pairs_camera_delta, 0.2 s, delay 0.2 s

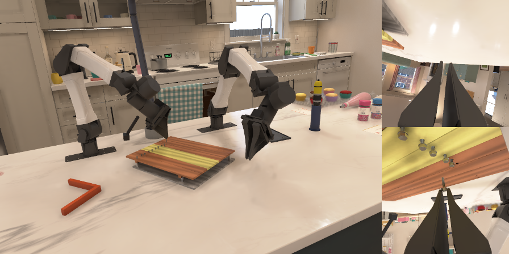R -99 34 1006, 69 56 46, -42 -20 88, 6. L 179 89 809, -53 79 -32, 73 24 -64, 8. Camera 412, -7 -95 -30

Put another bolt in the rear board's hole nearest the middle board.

R: position x=-2 y=+8 z=+19 rotation rx=+1.7 ry=-1.5 rz=+1.7 grip=-2 | L: position x=+58 y=-11 z=+42 rotation rx=+12.3 ry=-21.3 rz=-3.5
